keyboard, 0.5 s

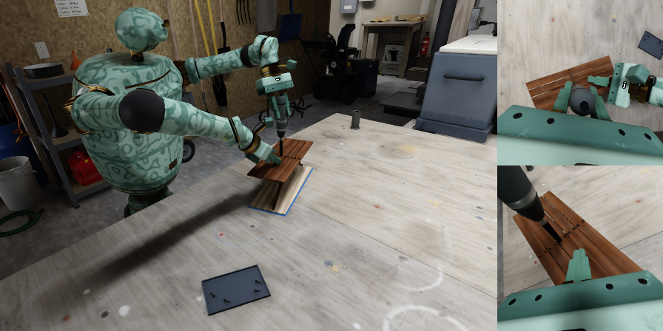R 65 462 860, 62 69 38, 53 -1 -85, 0. L 89 319 913, 21 92 -34, -85 0 -53, 31. Base. Camera 601, -3 48 87, 100 6 0

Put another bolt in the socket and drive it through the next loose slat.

L> r21 w1 x31
